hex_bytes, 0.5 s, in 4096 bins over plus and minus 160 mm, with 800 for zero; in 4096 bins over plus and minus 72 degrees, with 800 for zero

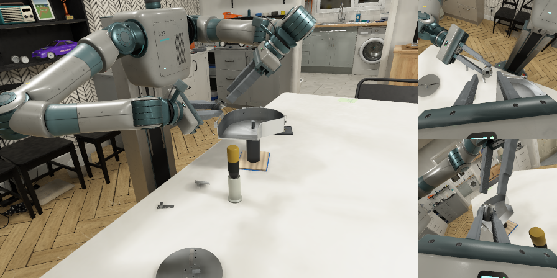R -4 283 837, 63 26 73, 48 61 -63, 24. L 52 234 831, -68 71 16, 8 -15 99, 53. Base. Camera 563, -3 42 91, 100 8 0

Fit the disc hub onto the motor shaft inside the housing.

800800800800800800E378107FF8A2806809AF295A800800800
